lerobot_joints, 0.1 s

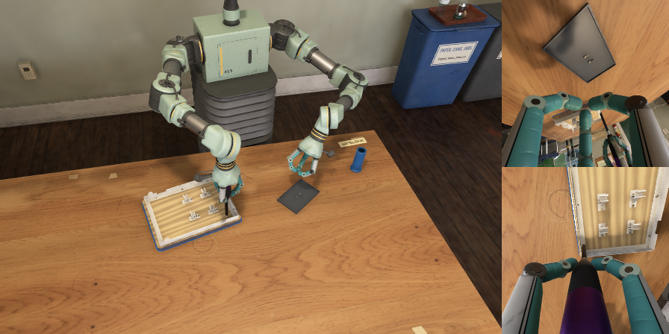R joints 101 24 -108 58 -106 103 31, 631 -218 160, -3 -1 -100, -86 51 2, 24, tips 0 -22 144, 17 8 145, -17 9 144. L joints 71 36 -71 95 -118 77 52, 572 74 103, 19 -52 -83, 94 33 1, 11, tips 0 13 133, 12 -7 133, -12 -7 132. Torso joints 300. Base. Camera 1419 -430 1165, -64 24 -73, 34 94 2
{"right_j1.pos": 101.1, "right_j2.pos": 23.8, "right_j3.pos": -108.3, "right_j4.pos": 58.5, "right_j5.pos": -106.1, "right_j6.pos": 102.8, "right_j7.pos": 30.8, "right_grip.pos": 17, "right_thumb_x.pos": 0.0, "right_thumb_y.pos": -21.6, "right_thumb_z.pos": 144.5, "right_index_x.pos": 16.6, "right_index_y.pos": 8.4, "right_index_z.pos": 144.5, "right_middle_x.pos": -17.0, "right_middle_y.pos": 8.6, "right_middle_z.pos": 144.4, "left_j1.pos": 71.0, "left_j2.pos": 35.7, "left_j3.pos": -71.4, "left_j4.pos": 94.6, "left_j5.pos": -118.4, "left_j6.pos": 77.4, "left_j7.pos": 51.6, "left_grip.pos": 8, "left_thumb_x.pos": 0.0, "left_thumb_y.pos": 13.5, "left_thumb_z.pos": 132.7, "left_index_x.pos": 12.2, "left_index_y.pos": -6.9, "left_index_z.pos": 132.9, "left_middle_x.pos": -11.6, "left_middle_y.pos": -6.6, "left_middle_z.pos": 132.4, "t1.pos": 299.9, "forward.pos": 0.0, "left.pos": 0.0, "turn_left.pos": 0.0}

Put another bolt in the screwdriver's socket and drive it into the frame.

{"right_j1.pos": 101.2, "right_j2.pos": 23.7, "right_j3.pos": -108.3, "right_j4.pos": 58.4, "right_j5.pos": -106.0, "right_j6.pos": 102.9, "right_j7.pos": 30.7, "right_grip.pos": 6, "right_thumb_x.pos": 2.0, "right_thumb_y.pos": 4.3, "right_thumb_z.pos": 129.5, "right_index_x.pos": -14.4, "right_index_y.pos": -13.7, "right_index_z.pos": 117.5, "right_middle_x.pos": 5.8, "right_middle_y.pos": -3.6, "right_middle_z.pos": 129.4, "left_j1.pos": 73.6, "left_j2.pos": 31.7, "left_j3.pos": -73.6, "left_j4.pos": 91.8, "left_j5.pos": -126.2, "left_j6.pos": 85.7, "left_j7.pos": 75.5, "left_grip.pos": 8, "left_thumb_x.pos": 0.0, "left_thumb_y.pos": 13.6, "left_thumb_z.pos": 132.7, "left_index_x.pos": 12.2, "left_index_y.pos": -7.0, "left_index_z.pos": 132.9, "left_middle_x.pos": -11.7, "left_middle_y.pos": -6.6, "left_middle_z.pos": 132.3, "t1.pos": 299.9, "forward.pos": 0.0, "left.pos": 0.0, "turn_left.pos": 0.0}
